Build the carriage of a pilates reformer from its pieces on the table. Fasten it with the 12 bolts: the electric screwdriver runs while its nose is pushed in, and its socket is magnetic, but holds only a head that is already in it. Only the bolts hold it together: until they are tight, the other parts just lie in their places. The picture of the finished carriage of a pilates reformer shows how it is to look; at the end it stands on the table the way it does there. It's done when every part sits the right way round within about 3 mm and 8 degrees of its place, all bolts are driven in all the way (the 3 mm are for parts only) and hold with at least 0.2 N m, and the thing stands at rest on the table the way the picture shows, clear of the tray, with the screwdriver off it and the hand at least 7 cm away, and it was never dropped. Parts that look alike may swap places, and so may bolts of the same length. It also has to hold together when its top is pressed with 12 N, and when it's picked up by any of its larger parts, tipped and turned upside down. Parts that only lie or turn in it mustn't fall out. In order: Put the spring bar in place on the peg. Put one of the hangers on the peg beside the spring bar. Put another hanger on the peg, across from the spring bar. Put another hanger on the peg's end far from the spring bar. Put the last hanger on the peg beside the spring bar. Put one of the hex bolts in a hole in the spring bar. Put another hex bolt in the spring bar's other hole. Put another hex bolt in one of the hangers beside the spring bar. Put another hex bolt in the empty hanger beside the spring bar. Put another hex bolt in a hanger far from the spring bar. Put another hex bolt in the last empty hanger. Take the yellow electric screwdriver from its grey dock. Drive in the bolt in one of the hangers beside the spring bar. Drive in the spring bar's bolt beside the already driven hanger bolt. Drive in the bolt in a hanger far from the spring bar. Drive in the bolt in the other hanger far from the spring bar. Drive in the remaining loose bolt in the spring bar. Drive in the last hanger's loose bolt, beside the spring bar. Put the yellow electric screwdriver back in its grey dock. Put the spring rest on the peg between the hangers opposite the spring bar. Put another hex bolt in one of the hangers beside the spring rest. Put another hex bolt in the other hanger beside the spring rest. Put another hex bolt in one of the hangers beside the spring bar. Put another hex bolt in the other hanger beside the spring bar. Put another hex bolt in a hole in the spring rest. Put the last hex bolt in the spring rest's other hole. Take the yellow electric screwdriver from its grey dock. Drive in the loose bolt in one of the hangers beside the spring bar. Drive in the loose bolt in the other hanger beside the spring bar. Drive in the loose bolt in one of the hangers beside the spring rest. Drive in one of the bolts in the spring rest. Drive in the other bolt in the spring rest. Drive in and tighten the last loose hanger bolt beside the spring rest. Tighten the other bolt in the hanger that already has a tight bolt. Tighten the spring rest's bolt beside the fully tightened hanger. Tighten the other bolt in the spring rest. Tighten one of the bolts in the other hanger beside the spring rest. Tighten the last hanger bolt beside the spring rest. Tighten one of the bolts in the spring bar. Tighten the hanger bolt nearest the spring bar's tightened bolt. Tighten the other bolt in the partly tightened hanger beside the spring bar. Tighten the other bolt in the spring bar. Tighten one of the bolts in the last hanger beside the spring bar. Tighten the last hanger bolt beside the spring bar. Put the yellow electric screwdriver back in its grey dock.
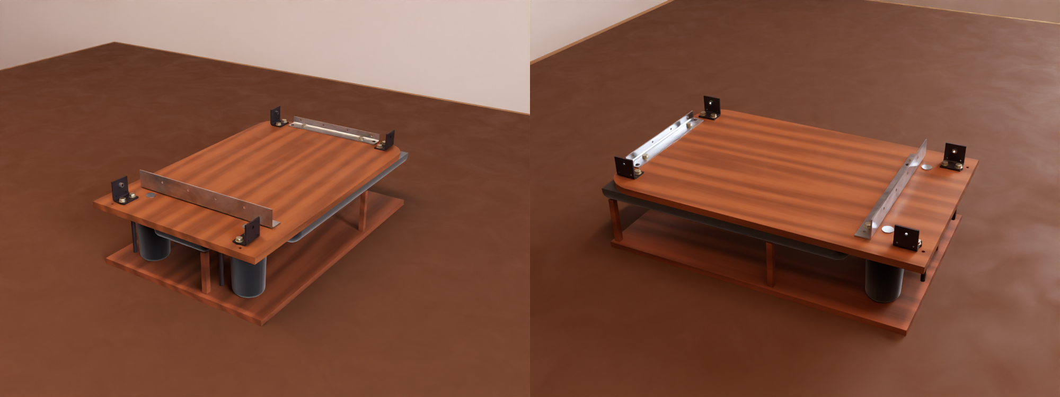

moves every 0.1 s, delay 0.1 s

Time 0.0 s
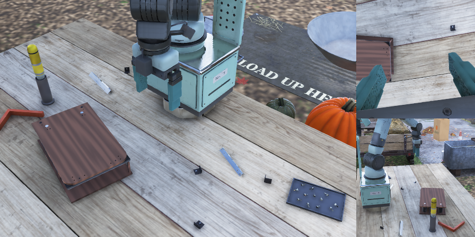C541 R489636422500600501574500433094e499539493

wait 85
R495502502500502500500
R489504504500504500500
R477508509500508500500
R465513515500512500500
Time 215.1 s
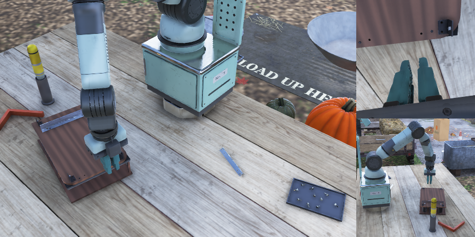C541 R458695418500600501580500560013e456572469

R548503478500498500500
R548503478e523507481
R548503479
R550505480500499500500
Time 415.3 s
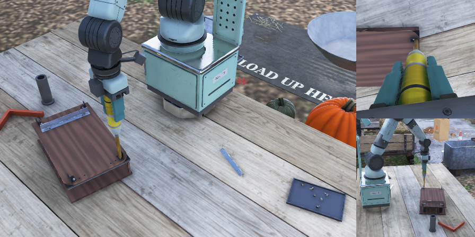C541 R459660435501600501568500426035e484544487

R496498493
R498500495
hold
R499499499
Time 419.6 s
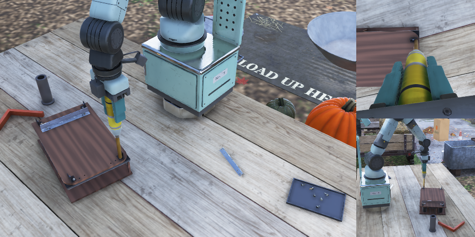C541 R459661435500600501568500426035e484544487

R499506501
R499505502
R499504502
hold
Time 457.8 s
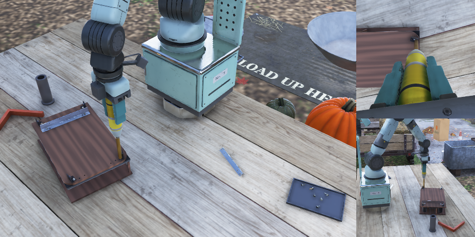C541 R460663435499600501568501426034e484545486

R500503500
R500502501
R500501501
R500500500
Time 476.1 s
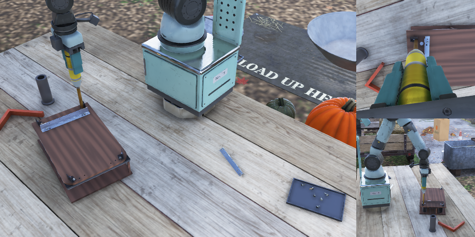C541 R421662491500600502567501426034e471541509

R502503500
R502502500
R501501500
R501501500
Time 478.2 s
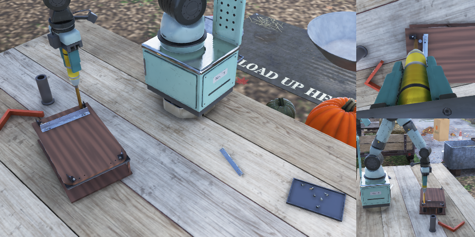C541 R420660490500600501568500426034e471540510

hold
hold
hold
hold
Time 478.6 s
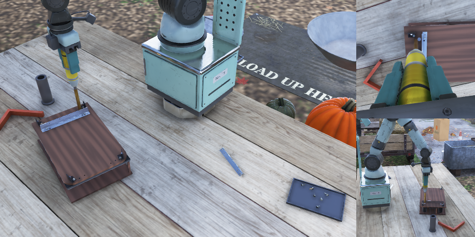C541 R420660489500600501568500426034e471541509

hold
hold
hold
hold
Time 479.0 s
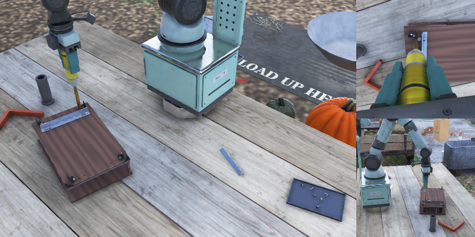C541 R420660489500600501568500426034e471541509

hold
hold
hold
hold
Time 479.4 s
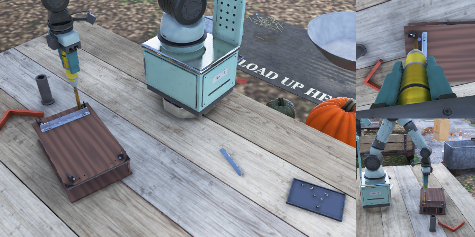C541 R420660489500600501568500426034e471541509

hold
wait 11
R501499501
R502500504500500499500
R503500507
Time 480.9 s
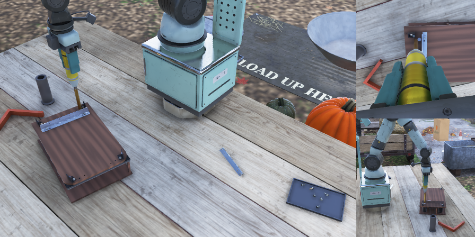C541 R420660489501600501568500426034e471541509

R504500507
R503500505
hold
R500499501
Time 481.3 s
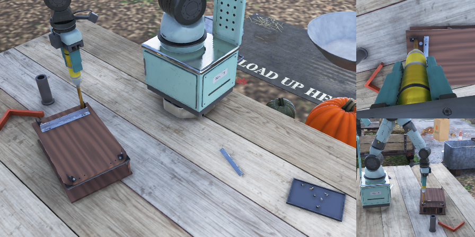C541 R421661492501600501568500426034e471540510

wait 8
R500500500
R500501500
hold
hold
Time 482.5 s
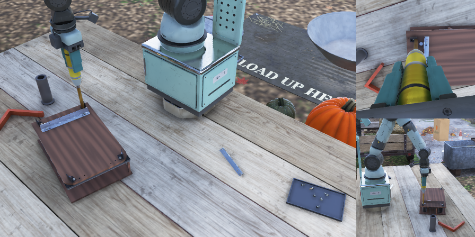C541 R421661492501600501568500426034e471540510

R500499500500505500500
R500499500500513500500
R500499499500518500500
R500500499500520500500
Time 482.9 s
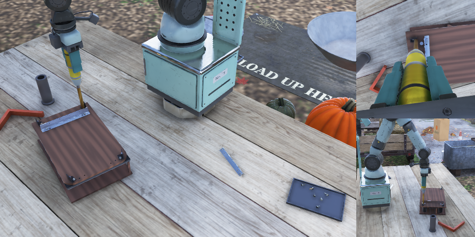C541 R421661492501600501558500419034e471540510

R500500499500520500500
R500500500500521500500
R501500500500520500500
R501500499500520500500
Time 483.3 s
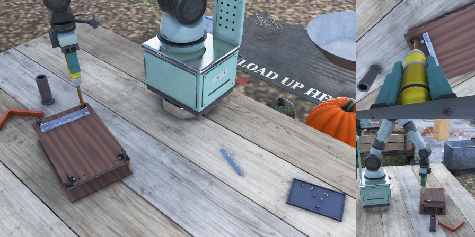C541 R421661491502600501533500406034e471541508

R500500499500520500500
R500500499499520500500
R500500499499521500500
R500500499499520501500
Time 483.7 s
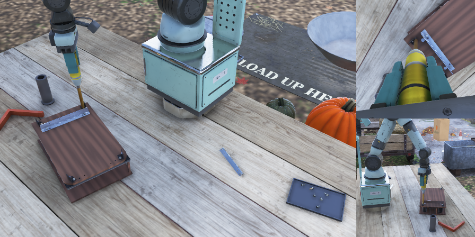C541 R421661491502600501505501400034e472541507

R500500498499520500500
R500500498499520500500
R500500498499520500500
R500500499499520501500
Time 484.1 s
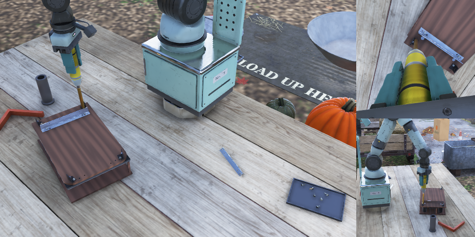C541 R421661491502600501476501403034e473541505

R500500499499515501500
hold
hold
hold
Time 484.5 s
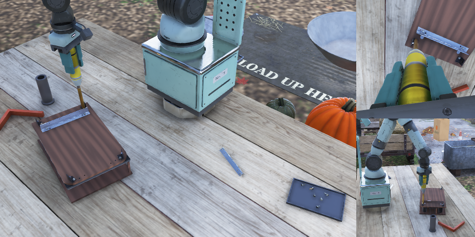C541 R421661491502600500460501408034e473541504

hold
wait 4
R499500500499497500500
R499500500499489500500
R499500500499483501500
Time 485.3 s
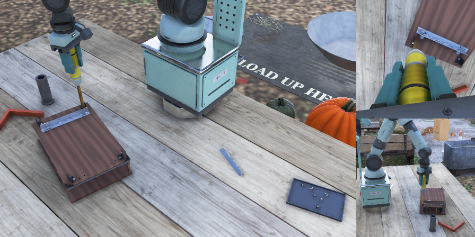C541 R421661491503600500463501407034e473541504

R500500499499480501500
R499500499499479501500
R499500499499479501500
R499500500499483501500
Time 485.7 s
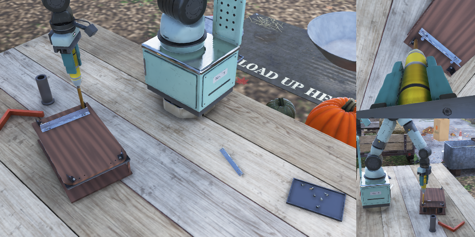C541 R421661491502600501490501400034e472541505

R500500501500491500500
R500499500
hold
hold
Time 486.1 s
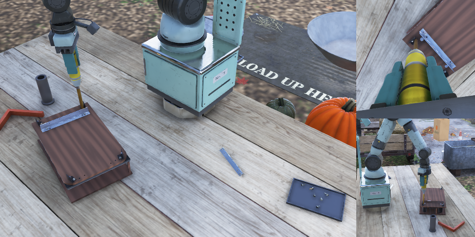C541 R421661491502600500502500400034e472541506

hold
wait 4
R500497500
R500495500
R498495498
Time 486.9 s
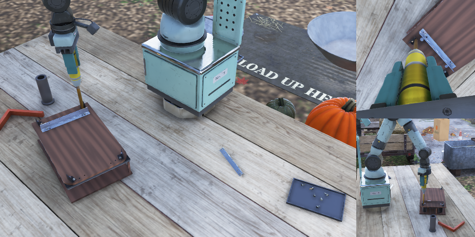C541 R421661491502600500502500400034e472541506

R497496496
R497498495
R498500495
hold
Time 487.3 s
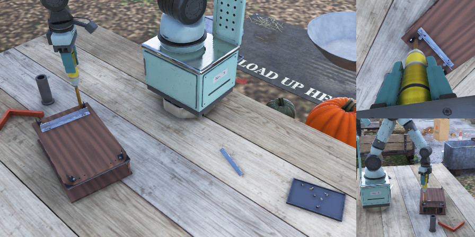C541 R420660489502600501502500400034e472541506

hold
hold
hold
hold
hold
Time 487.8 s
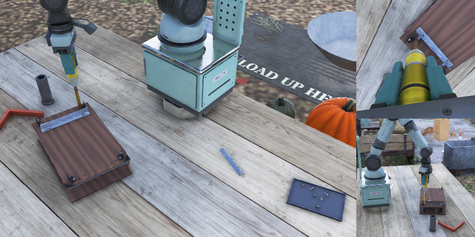C541 R420660489502600500502500400034e472541506

hold
hold
hold
hold
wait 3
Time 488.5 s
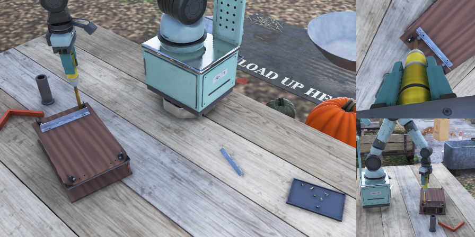C541 R420660489502600500502500400034e472541506

hold
hold
hold
hold
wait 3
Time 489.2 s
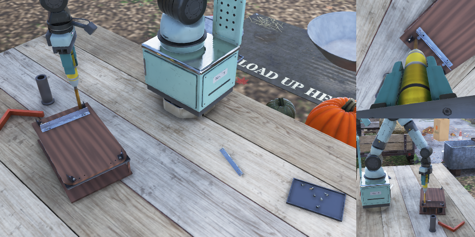C541 R420660489502600500502500400034e472541506

hold
hold
hold
hold
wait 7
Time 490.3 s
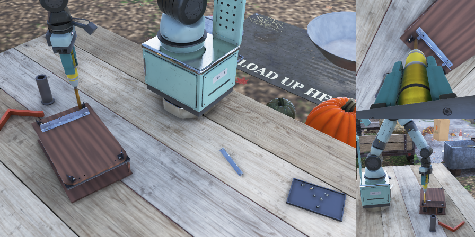C541 R420660489502600500502500400034e472541506

R500498500
R500497500
R500496500
R500496500
hold
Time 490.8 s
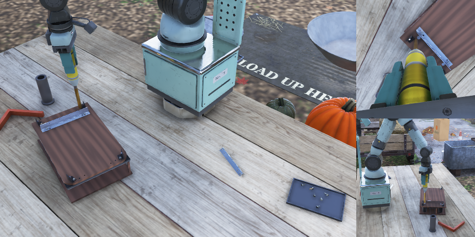C541 R420659489502600500502500400034e472541506

hold
hold
hold
hold
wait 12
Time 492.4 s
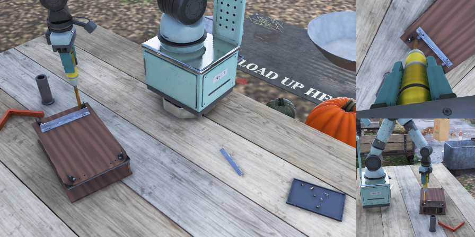C541 R420659489502600500502500400034e473541506

hold
hold
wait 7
R501499501
R502499503
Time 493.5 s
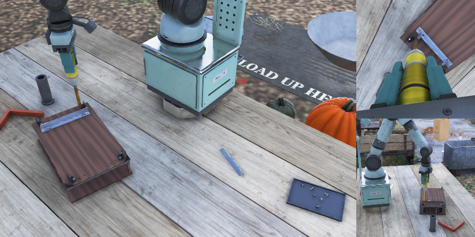C541 R420659489502600500502500400034e473541506

R503500505
R503501505
R502501504
hold
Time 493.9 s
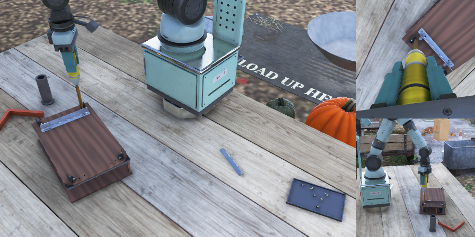C541 R421660490502600500502500400034e473540507

hold
R500499500
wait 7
R500499500499500501500
R501499501
hold
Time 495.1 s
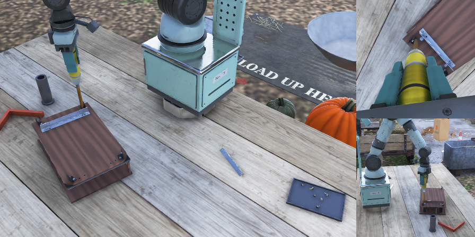C541 R421660491501600500502500400034e473540507

hold
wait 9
R500500500
R500501500
R500501500
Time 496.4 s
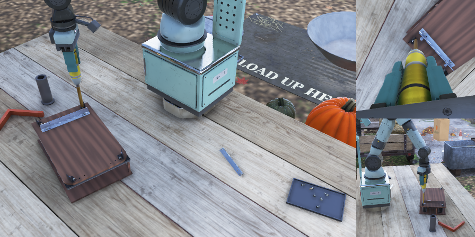C541 R421660491501600500502500400034e474540507

R500500500
R500500500
hold
hold
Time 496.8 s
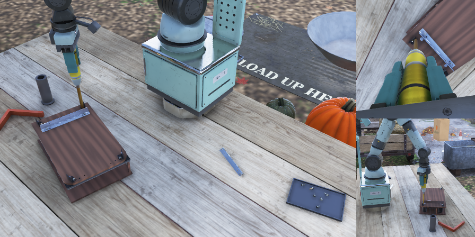C541 R421661491501600500502500400034e473540507

hold
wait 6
R500500501
hold
R501500501
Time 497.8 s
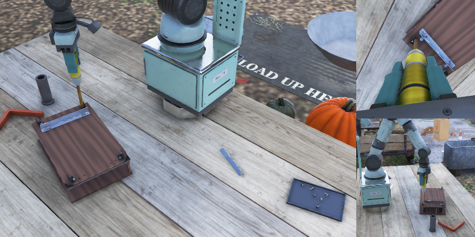C541 R421661491501600500502500400034e473540507

hold
hold
hold
hold
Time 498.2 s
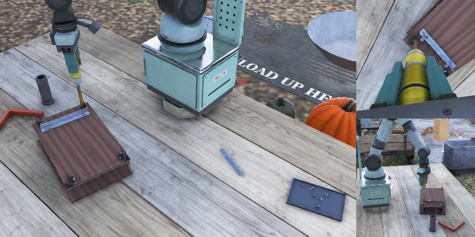C541 R422661491501600500502500400034e473540507

hold
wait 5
R500501500
R500502500
R500502500
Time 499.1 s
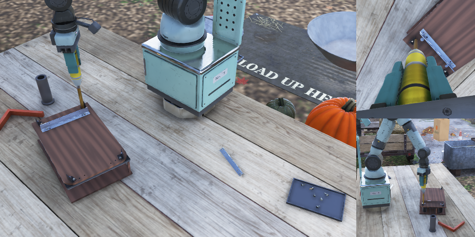C541 R422661491501600500502500400034e473540507

R500502500
R500503500
R500504500
R500504500
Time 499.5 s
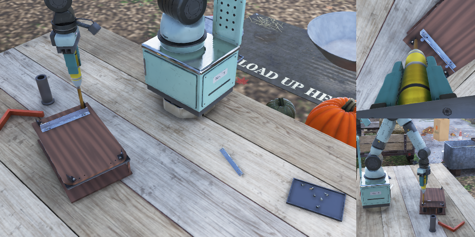C541 R422662491501600500502500400034e472541507

R501504500
hold
hold
hold
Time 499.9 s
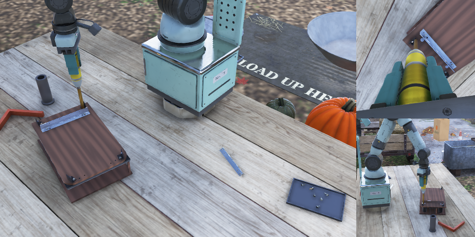C541 R422662491501600500502500400034e472541507

R500504500
hold
hold
hold
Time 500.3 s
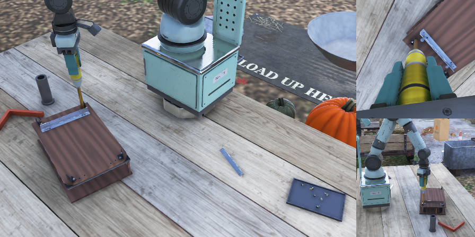C541 R422663491501600500502500400034e472541506

hold
hold
hold
R500502500
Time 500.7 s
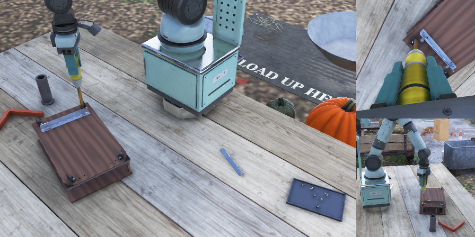C541 R422663491501600500502500400034e472541506

R500500500
R500499500
R501499500
hold
